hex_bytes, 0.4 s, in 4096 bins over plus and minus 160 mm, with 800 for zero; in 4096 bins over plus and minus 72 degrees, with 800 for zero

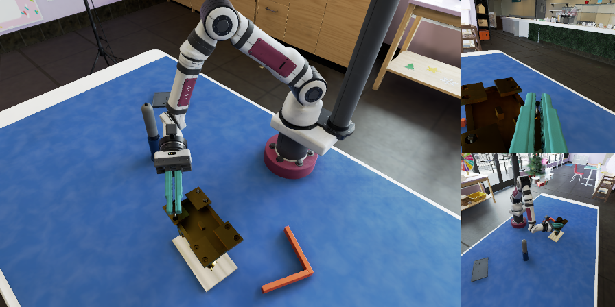R -109 538 347, 12 16 -98, -99 2 -12, 6. Camera 724, 2 73 69, 100 -2 0

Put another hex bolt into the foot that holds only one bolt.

7E87FE81A800800800FFF
